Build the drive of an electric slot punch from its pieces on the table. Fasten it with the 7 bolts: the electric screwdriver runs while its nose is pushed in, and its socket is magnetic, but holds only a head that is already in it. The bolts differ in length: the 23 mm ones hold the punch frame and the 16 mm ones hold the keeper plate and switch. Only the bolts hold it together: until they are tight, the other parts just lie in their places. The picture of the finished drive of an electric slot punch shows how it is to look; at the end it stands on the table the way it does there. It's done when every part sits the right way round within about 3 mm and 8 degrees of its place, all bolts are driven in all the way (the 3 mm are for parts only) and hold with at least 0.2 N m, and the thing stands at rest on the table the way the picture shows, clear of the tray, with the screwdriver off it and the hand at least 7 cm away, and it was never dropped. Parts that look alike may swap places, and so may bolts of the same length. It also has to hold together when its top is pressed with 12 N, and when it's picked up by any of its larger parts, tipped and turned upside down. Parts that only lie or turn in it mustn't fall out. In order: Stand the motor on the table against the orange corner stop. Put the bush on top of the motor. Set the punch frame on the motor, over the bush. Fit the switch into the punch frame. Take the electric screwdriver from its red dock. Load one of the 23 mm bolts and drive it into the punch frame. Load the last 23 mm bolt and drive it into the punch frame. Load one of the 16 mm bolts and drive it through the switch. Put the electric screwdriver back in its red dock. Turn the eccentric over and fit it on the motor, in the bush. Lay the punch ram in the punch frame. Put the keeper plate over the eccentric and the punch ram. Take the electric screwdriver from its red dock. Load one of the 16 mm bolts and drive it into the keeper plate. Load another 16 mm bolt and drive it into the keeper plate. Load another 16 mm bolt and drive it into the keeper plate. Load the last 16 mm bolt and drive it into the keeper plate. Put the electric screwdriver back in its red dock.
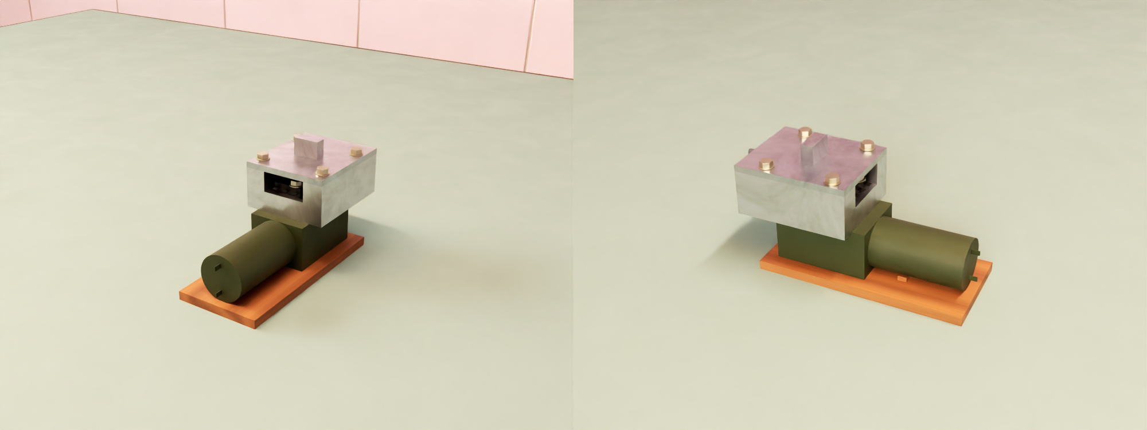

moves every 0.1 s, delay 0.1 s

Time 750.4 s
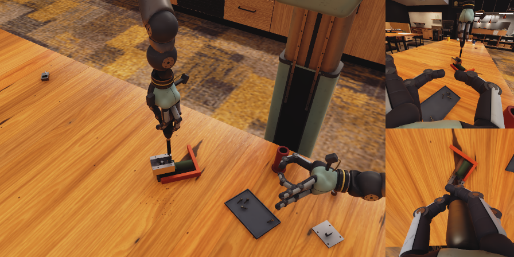C544 R480677445496600505577506436026t500494644i523501646m500537645r477500646e464562498 L560684403403500522522500597016t500518629i523398629m500484631r477399631e664648444

hold
hold
hold
hold
hold
hold
hold
hold
hold
hold
hold
Ri500500501
hold
hold
Ri500499499
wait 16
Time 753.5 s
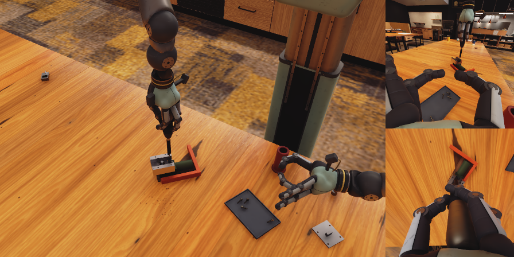C544 R480677445496600505577506436026t500494644i523501646m500537645r477500646e464562498 L560684403403500522522500597016t500518629i523398629m500484631r477399631e664648444

hold
hold
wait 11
R501499501
R501502501
R501503501e499510501
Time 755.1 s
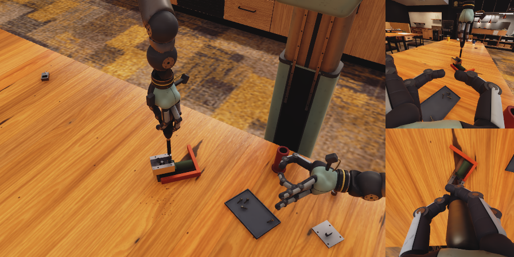C544 R480678445496600505577506436026t500494644i523501646m500537645r477500646e464562498 L560684403403500522522500597016t500518629i523398629m500484631r477399631e664648444

R500503501
R500502501
hold
hold
hold
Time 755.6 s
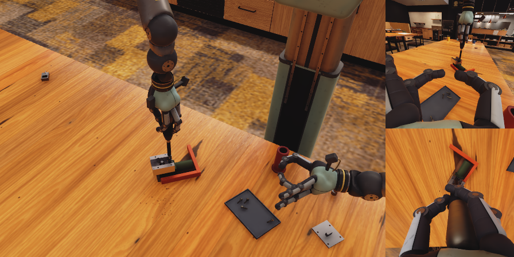C544 R480679445496600505577506436026t500494644i523501646m500537645r477500646e464565499 L560684403403500522522500597016t500518629i523398629m500484631r477399631e664649445

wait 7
R501498500
R502499500
R502501501
R501501501
R501501501
hold
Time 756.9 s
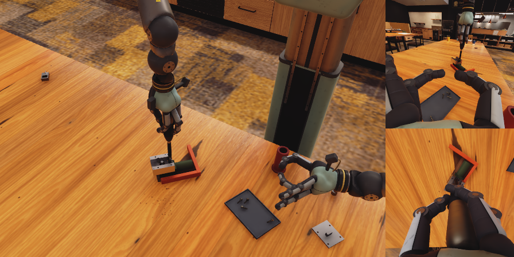C544 R481680444496600505577506436026t500494644i523501646m500537645r477500646e464565498 L560684403403500522522500597016t500518629i523398629m500484631r477399631e664649445

R501500500
R501499499
R501499499
R501498499
hold
